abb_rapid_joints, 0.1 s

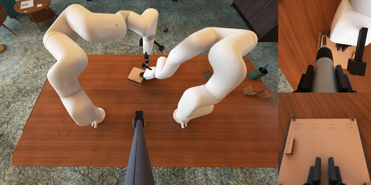R joints 12 12 22 144 130 28 -159, 413 -27 57, 31 71 -64, 92 -40 0, 10. L joints 48 17 -4 95 1 68 118, 464 -58 233, 0 0 -100, -96 26 0, 31. Camera -100 0 786, 42 0 -91, 0 -100 0
T_ROB_R: MoveAbsJ [11.9,12.1,22.4,143.5,129.7,28.2,-159.1], vmax, fine, tool0;
T_ROB_R: g_MoveTo 9.9;
T_ROB_L: MoveAbsJ [47.7,17.0,-4.5,94.5,1.4,68.2,117.5], vmax, fine, tool0;
T_ROB_L: g_MoveTo 31.1;

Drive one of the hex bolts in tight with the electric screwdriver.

T_ROB_R: MoveAbsJ [12.0,12.6,22.4,143.4,129.9,28.0,-159.3], vmax, fine, tool0;
T_ROB_R: g_MoveTo 10.0;
T_ROB_L: MoveAbsJ [47.7,17.0,-4.5,94.4,1.4,68.3,117.5], vmax, fine, tool0;
T_ROB_L: g_MoveTo 0.0;
